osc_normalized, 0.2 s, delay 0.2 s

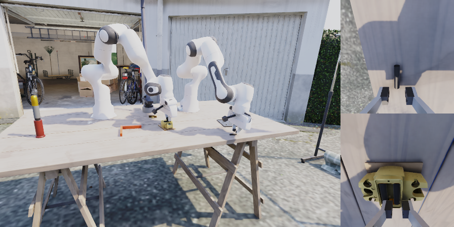R 402 38 58, -1 10 -100, -100 -9 0, 15. L 657 384 30, -1 -14 -99, -99 11 0, 26. Camera 1570 -379 448, -90 33 -28, 34 94 2

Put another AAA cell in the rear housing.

[0.027, 0.002, 0.006, -0.092, -0.006, 0.000, 0.63, 0.000, 0.000, 0.000, 0.000, 0.000, 0.000, 0.35]
